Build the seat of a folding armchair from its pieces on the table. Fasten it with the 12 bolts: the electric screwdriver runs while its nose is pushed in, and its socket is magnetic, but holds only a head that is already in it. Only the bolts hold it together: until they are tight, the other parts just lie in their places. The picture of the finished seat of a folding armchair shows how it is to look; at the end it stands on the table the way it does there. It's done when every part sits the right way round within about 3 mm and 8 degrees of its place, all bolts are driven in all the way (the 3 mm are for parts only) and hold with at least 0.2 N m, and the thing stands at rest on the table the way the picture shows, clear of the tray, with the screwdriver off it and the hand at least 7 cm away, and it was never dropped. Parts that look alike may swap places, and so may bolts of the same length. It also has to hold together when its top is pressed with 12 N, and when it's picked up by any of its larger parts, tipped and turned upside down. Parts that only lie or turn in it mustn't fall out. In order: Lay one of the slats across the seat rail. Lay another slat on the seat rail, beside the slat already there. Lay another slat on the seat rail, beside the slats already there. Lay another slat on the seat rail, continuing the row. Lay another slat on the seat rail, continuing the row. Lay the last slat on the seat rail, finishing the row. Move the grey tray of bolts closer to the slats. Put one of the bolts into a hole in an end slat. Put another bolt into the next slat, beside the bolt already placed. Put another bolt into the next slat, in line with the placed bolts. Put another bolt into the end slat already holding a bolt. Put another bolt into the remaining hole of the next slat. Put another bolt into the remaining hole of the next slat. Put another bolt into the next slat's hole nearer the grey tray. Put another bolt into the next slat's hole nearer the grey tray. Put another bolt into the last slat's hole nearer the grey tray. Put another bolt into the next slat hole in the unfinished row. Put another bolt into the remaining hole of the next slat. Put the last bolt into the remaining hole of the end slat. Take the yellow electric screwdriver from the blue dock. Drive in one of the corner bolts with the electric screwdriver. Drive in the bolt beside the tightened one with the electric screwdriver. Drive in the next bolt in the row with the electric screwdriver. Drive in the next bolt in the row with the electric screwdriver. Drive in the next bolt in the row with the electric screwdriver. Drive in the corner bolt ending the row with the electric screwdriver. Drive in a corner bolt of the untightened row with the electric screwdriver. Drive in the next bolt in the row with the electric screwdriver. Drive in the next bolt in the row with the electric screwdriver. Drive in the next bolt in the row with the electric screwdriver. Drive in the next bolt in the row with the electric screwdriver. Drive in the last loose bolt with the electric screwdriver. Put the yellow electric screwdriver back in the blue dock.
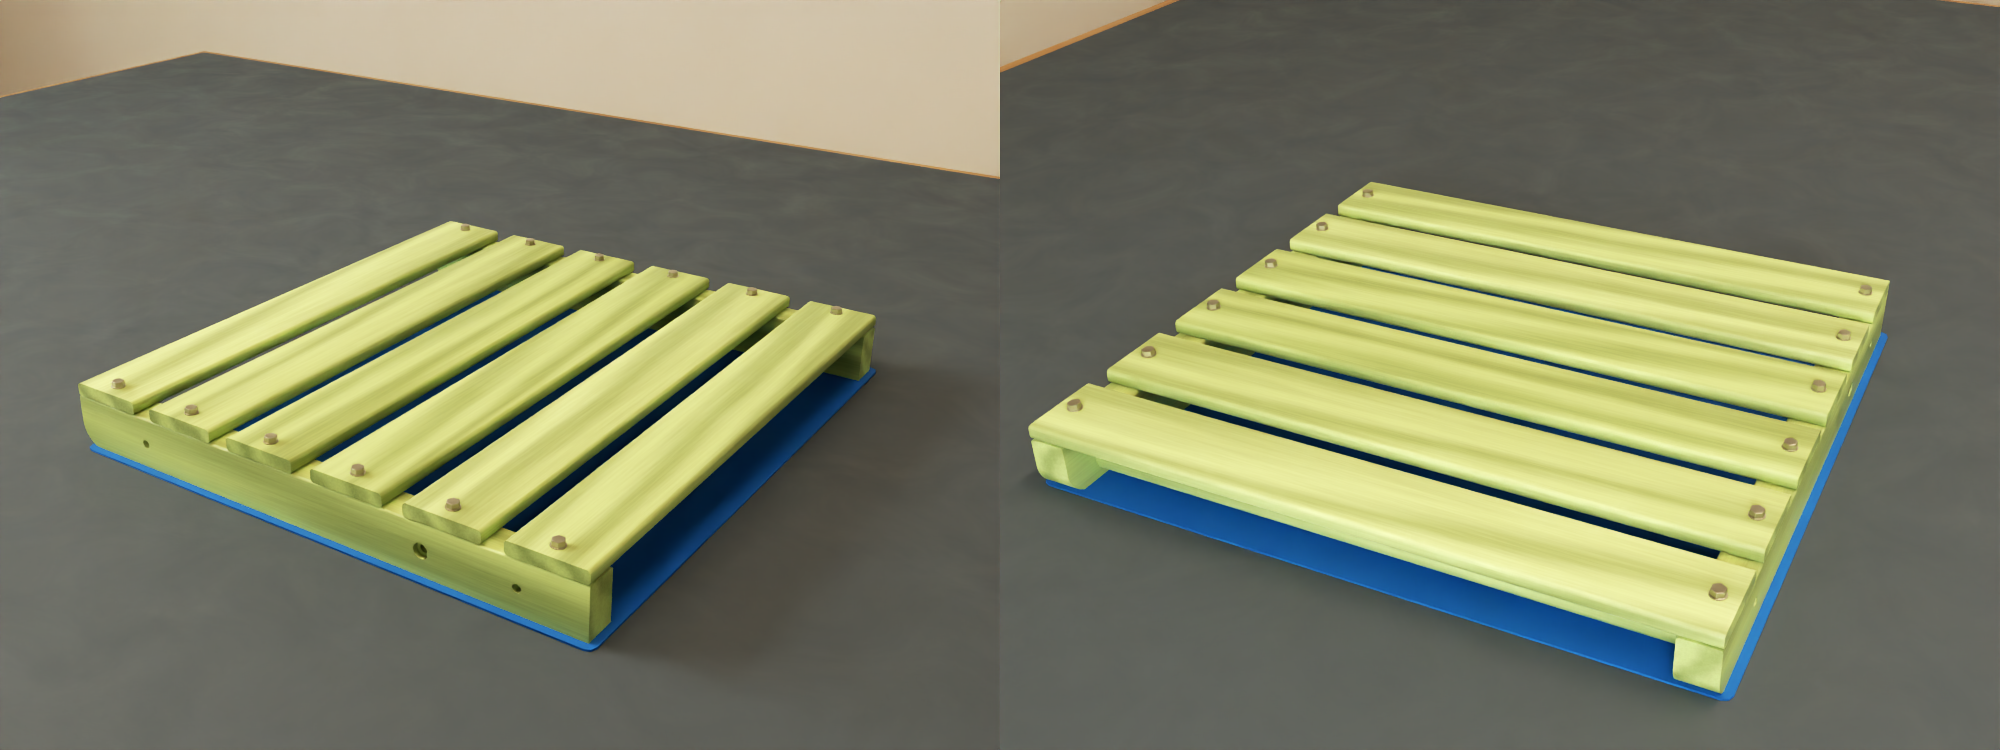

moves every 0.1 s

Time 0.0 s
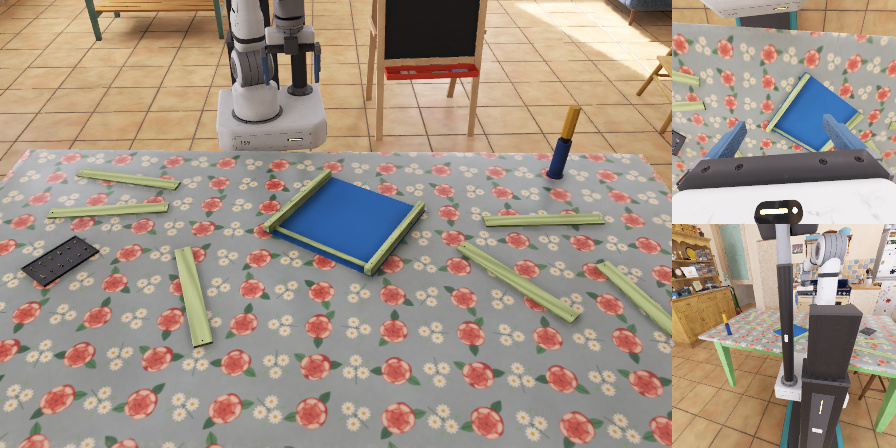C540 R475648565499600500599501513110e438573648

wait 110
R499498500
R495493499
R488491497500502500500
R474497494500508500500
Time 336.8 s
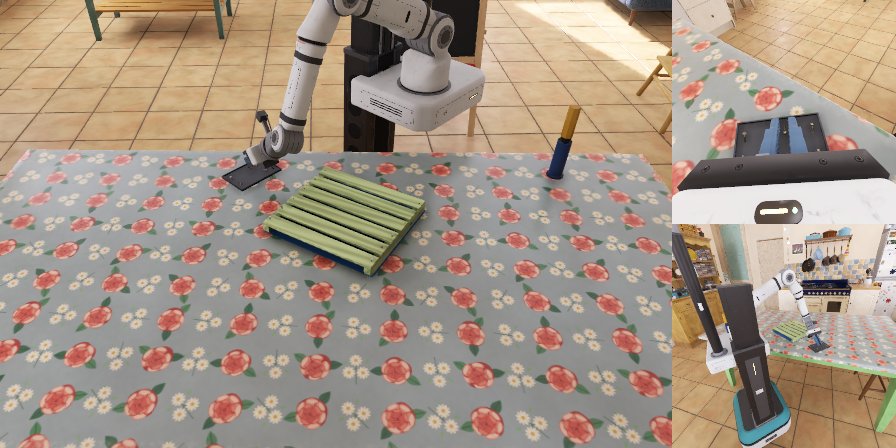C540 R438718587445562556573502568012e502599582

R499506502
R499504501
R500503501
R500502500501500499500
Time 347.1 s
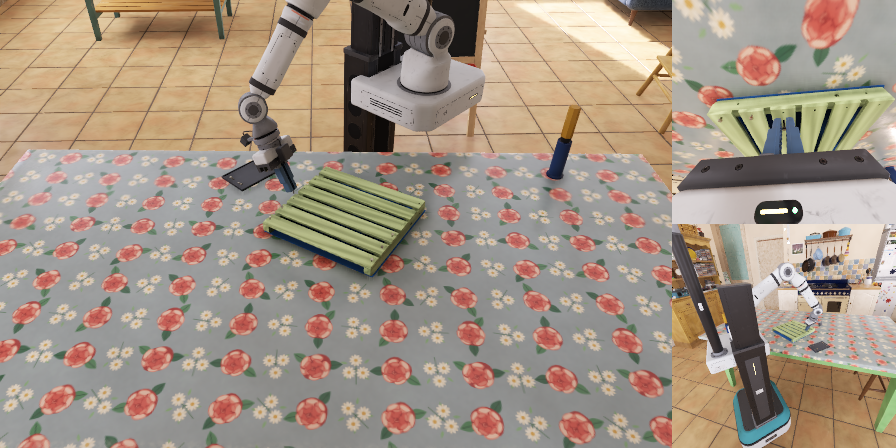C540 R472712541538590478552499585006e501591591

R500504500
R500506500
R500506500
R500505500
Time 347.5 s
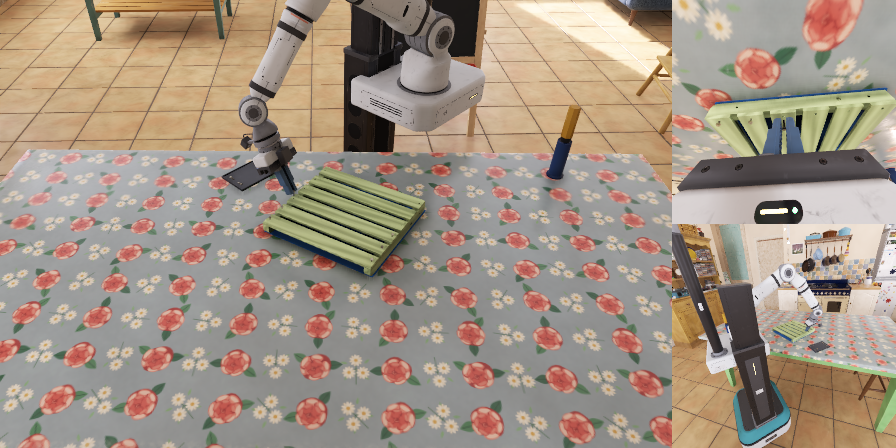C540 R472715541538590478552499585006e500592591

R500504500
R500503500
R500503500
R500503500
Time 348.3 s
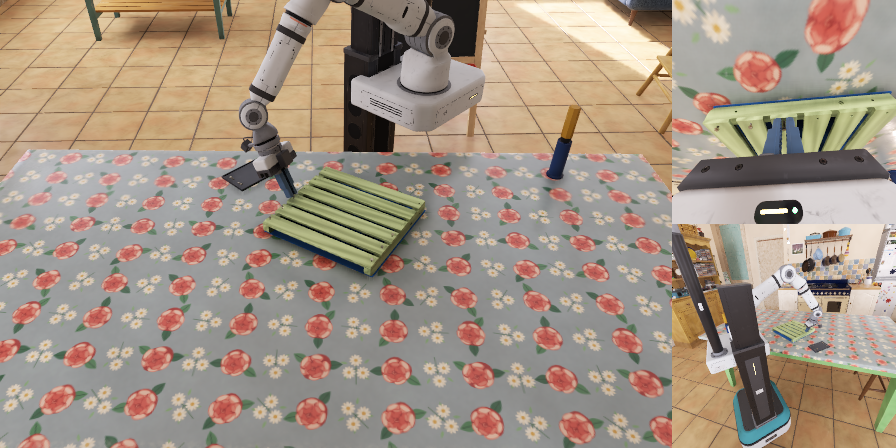C540 R472717541538590478552499585006e500594590

hold
R501501500
R501501501
hold
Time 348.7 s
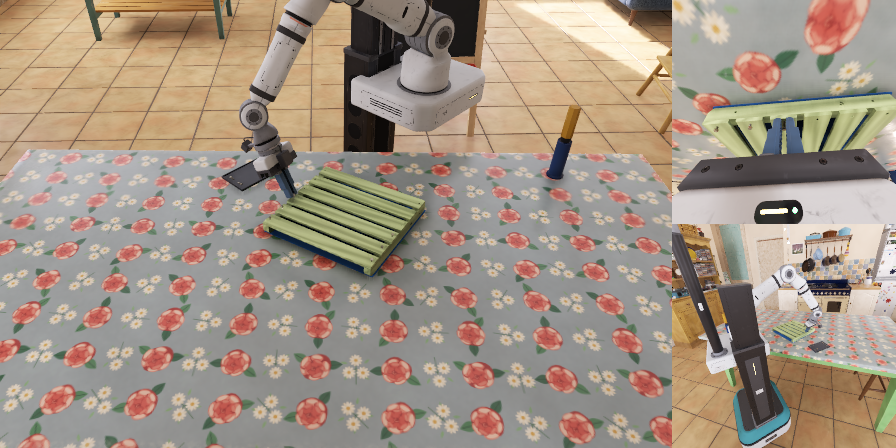C540 R472717541537590477552500585006e500594590

R500500501
R500500500
hold
hold
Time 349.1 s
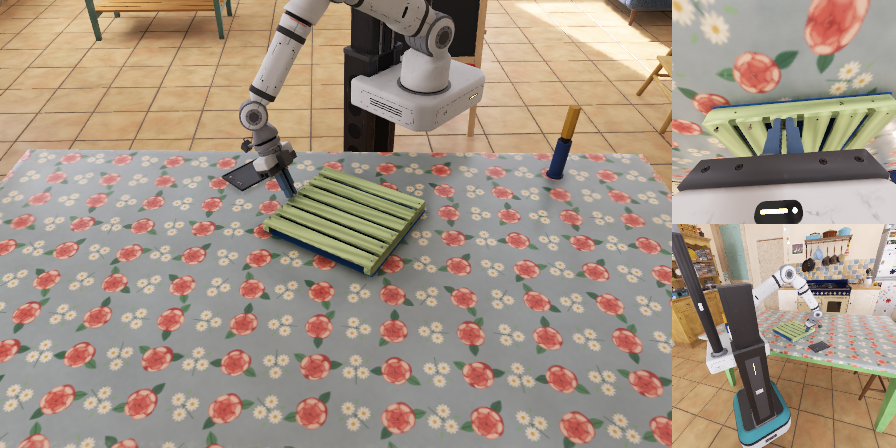C540 R472717541538590477552499585006e500594590

hold
hold
hold
R500500500
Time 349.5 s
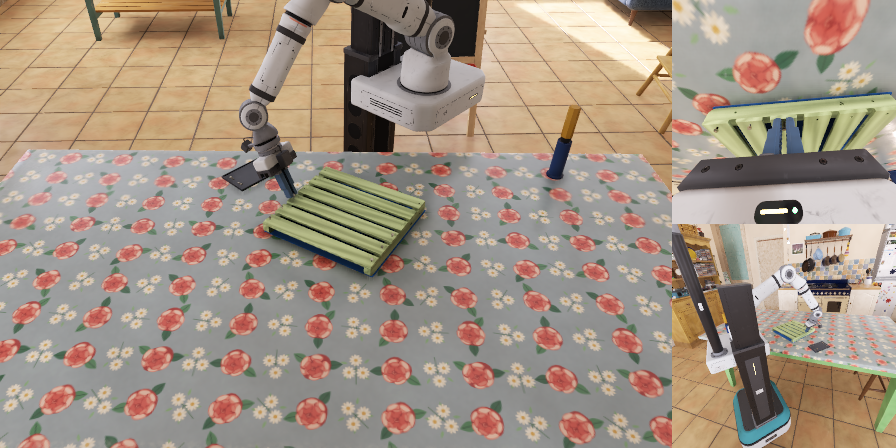C540 R472717541538590478552499585006e500594590

R501500500
R501500501
R501500502
R500501502
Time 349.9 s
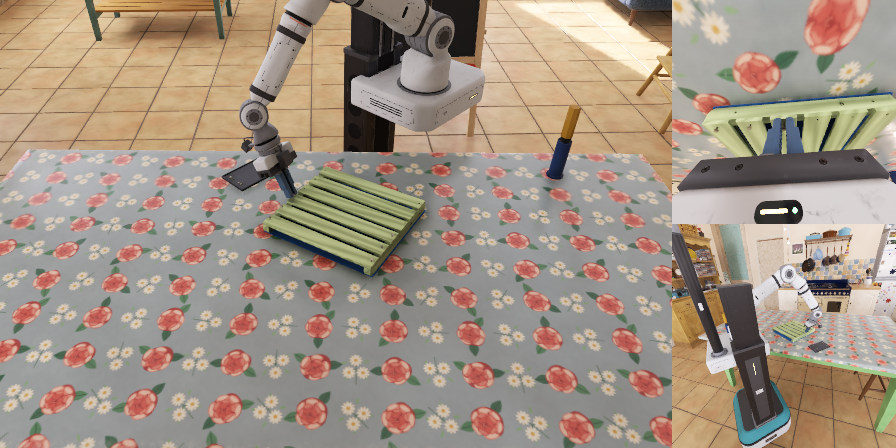C540 R472717541537590477553500585006e500594590

hold
R499501501
R499501501
hold
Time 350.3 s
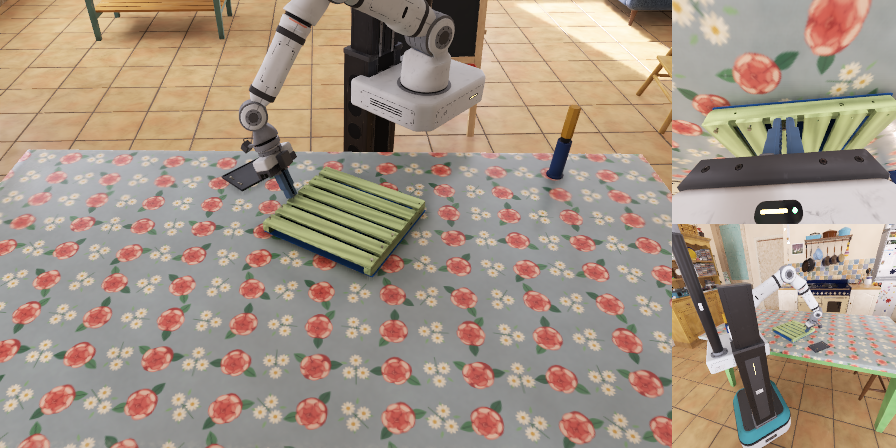C540 R472717541538590477552500585006e499594590

hold
hold
hold
hold
hold
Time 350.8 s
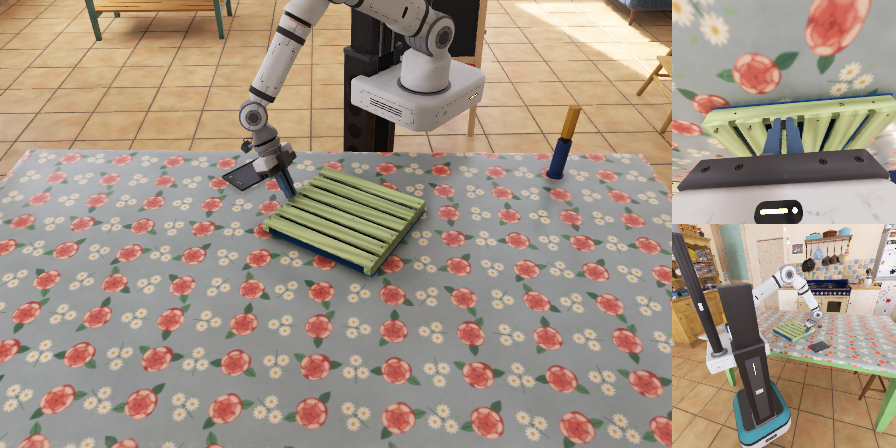C540 R472718541538590477552500585006e499594590

hold
hold
hold
hold
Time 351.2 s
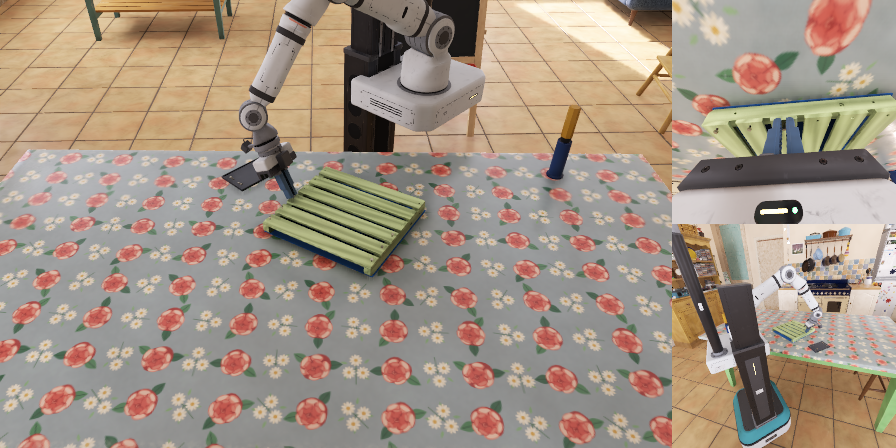C540 R472718541538590477552500585006e499594590

hold
hold
hold
hold
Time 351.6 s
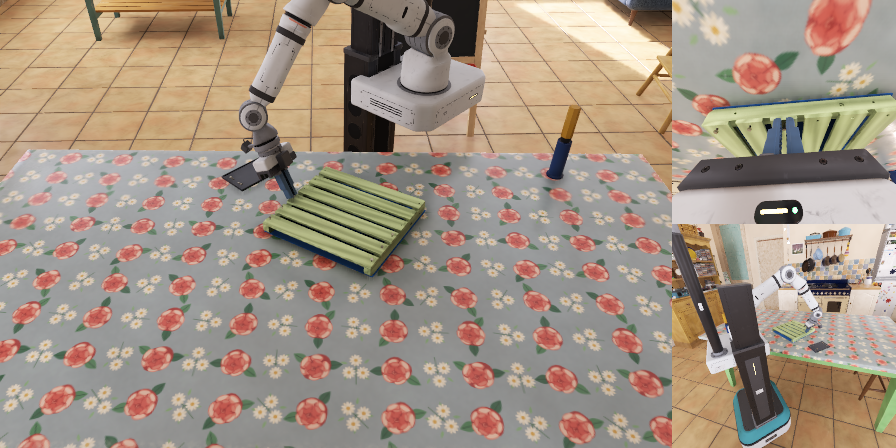C540 R472718541538590477552500585006e499594590

hold
hold
hold
hold
hold
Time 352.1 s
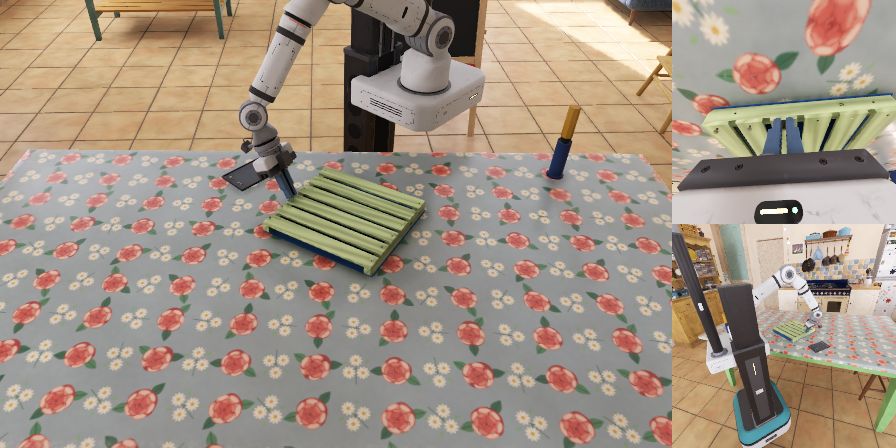C540 R472718541538590477552500585006e499594590

hold
hold
hold
hold
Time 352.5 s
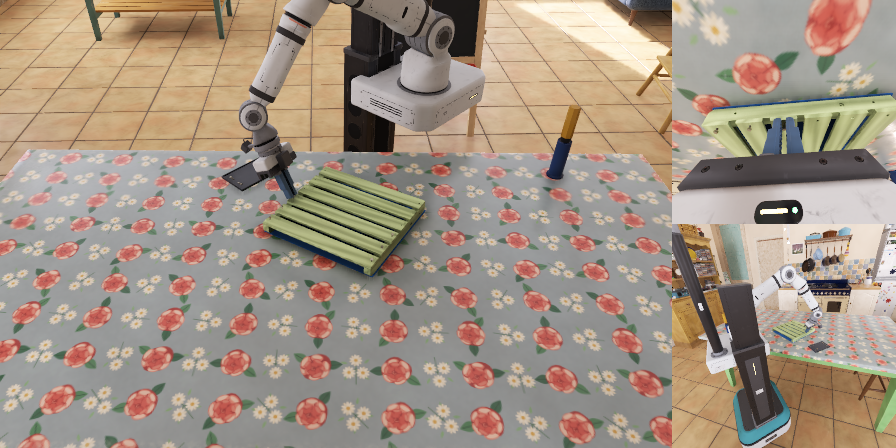C540 R472718541538590477552500585006e499594590

hold
hold
hold
hold
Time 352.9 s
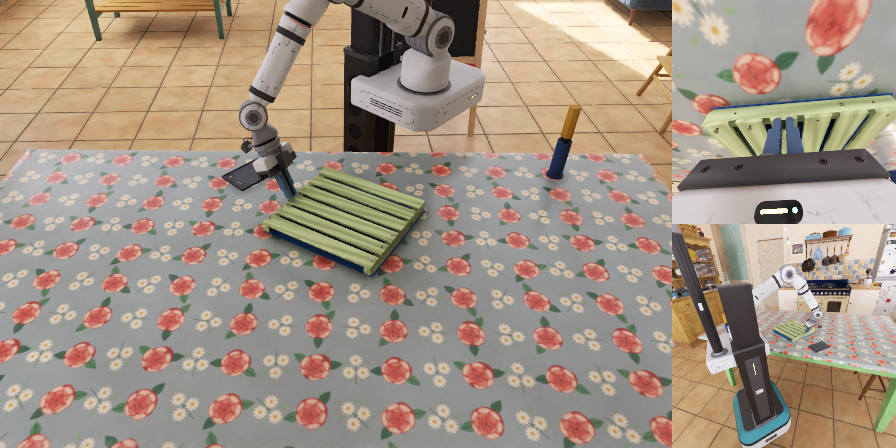C540 R472718541538590477552500585006e499594590

hold
hold
hold
hold
hold
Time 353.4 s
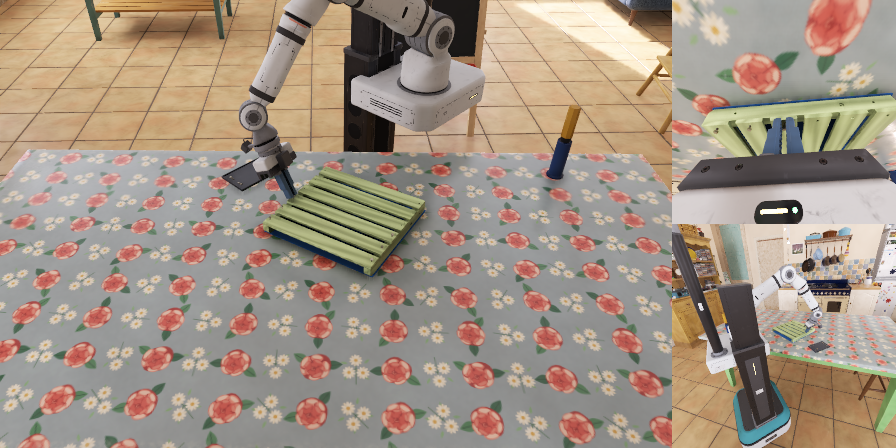C540 R472718541538590477552500585006e499594590

hold
hold
R500500501
hold
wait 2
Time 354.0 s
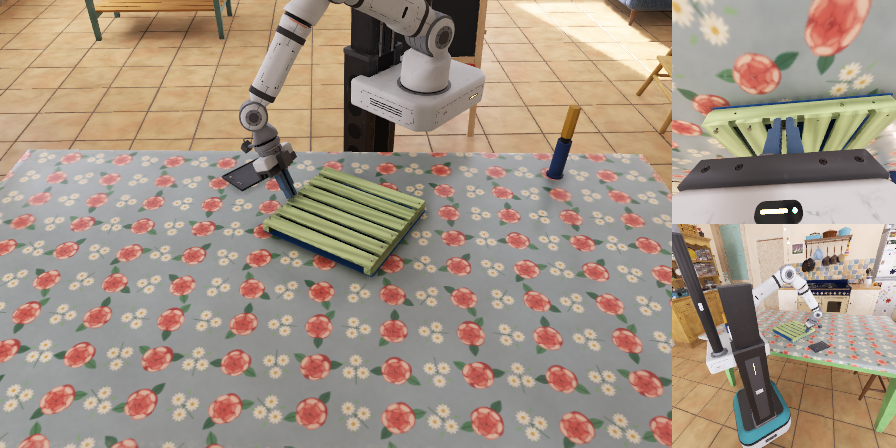C540 R472718541538590477552500585006e499594590

hold
hold
hold
hold
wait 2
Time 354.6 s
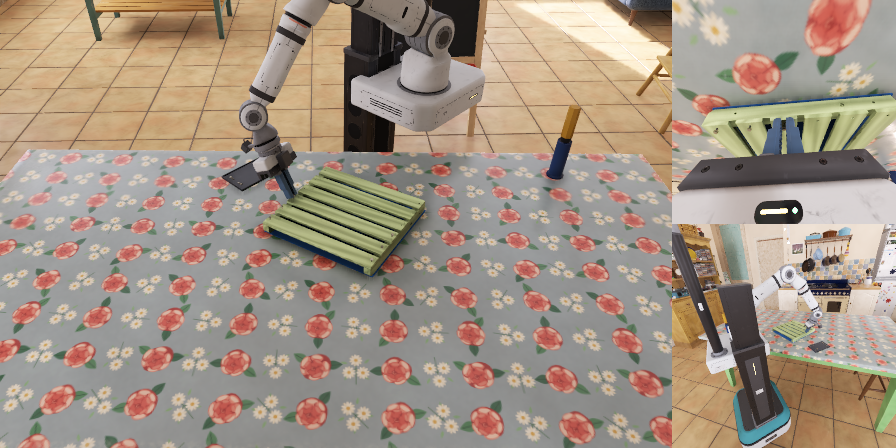C540 R472718541538590477552500585006e499594590

hold
R500500500500500500514
R500500500500500500506
hold
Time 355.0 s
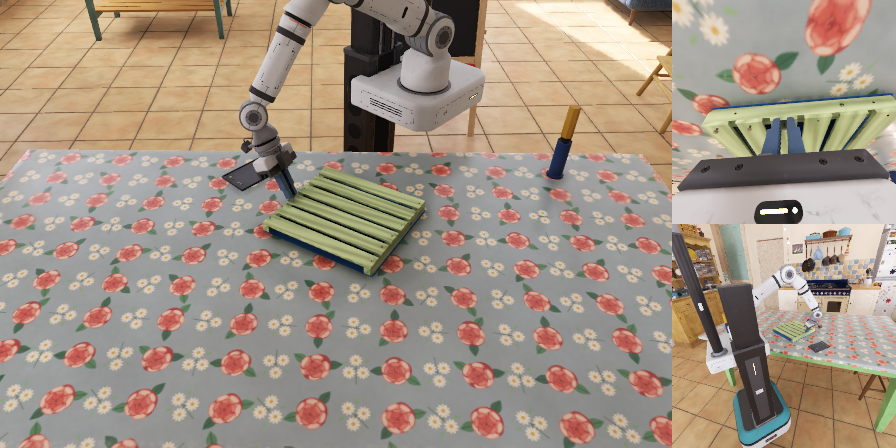C540 R472718541538590477552500585012e499594590

hold
R500498500
R500493500
R500487502502500501500
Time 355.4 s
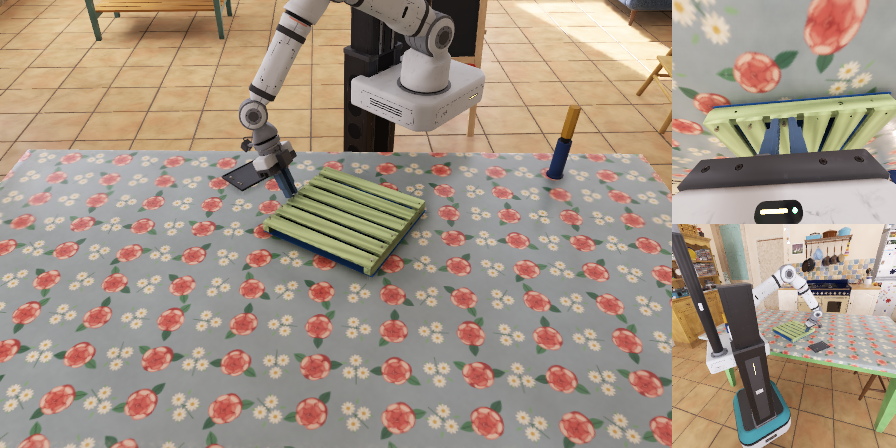C540 R472716541537590477552500585012e500594590

R497481505506500504500
R494479511512501507500
R488483521520502511500
R485491529526504514500
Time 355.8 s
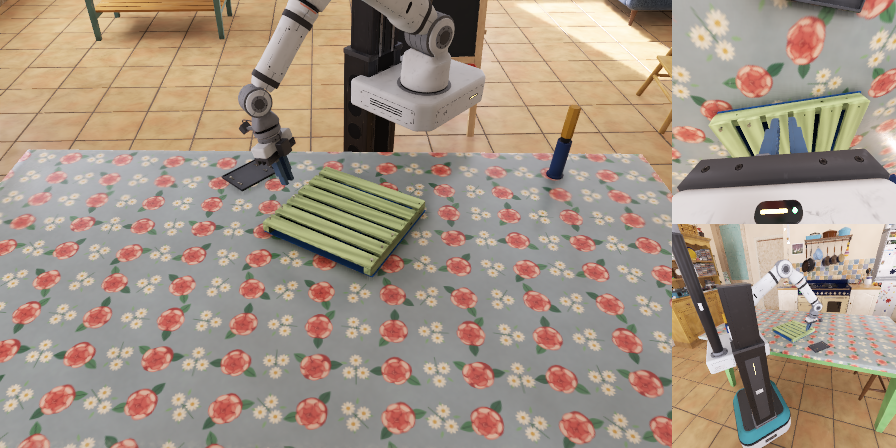C540 R470709546529595491554491584012e505587591

R484496532528504516500
R485499531527504518500
R486502530525504521500
R487504529524503523500
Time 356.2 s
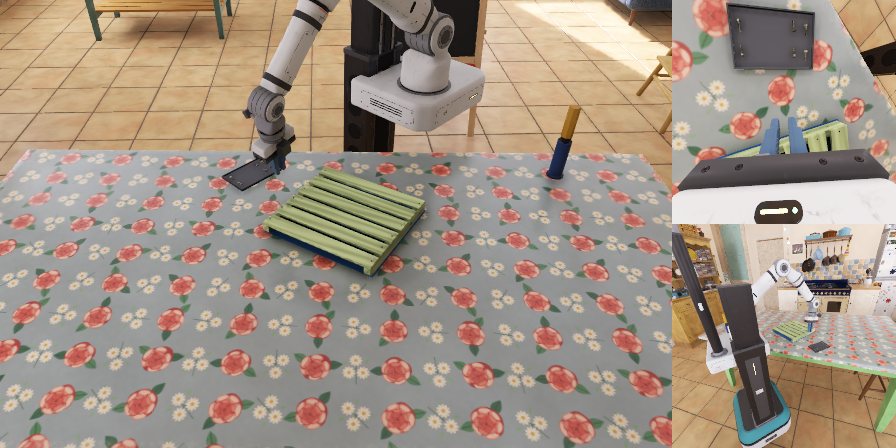C540 R463708558505597525563478574012e509586587

R487505529522502525500
R485506530520500526500
R485507531517499527500
R485508531514497526500
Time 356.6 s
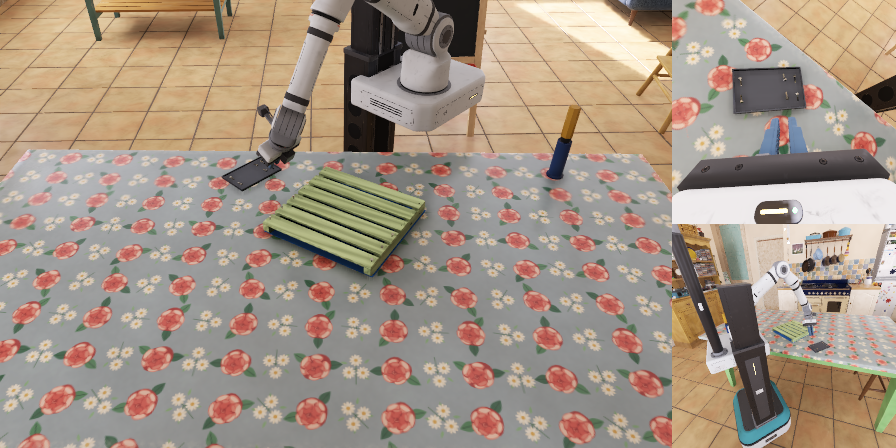C540 R457710569473583549571483568012e512588582

R485511530510496525500
R485513529507495522500
R488514524504496517500
R491512519502497512500
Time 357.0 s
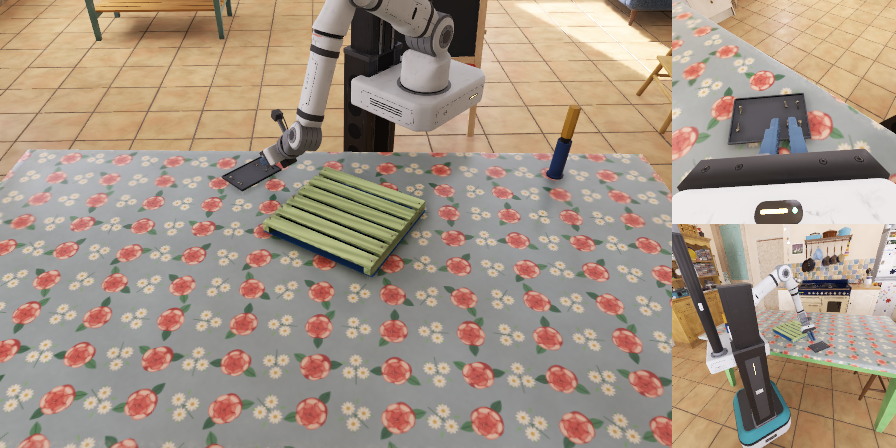C540 R451715581446565554570500571012e511593579

R494511513501498507500
R497509509
R498507505501500501500
R499506503
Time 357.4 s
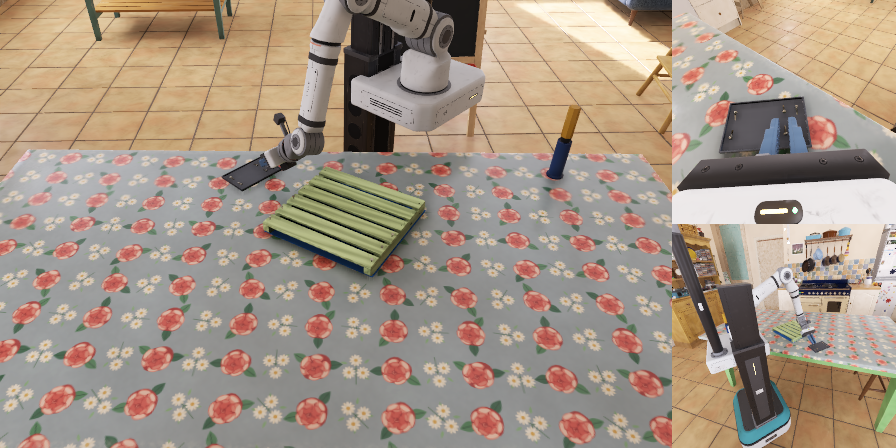C540 R449719584442561554569502572012e508597578

R499505501
R499503500
R500502500501500499500
R500502501
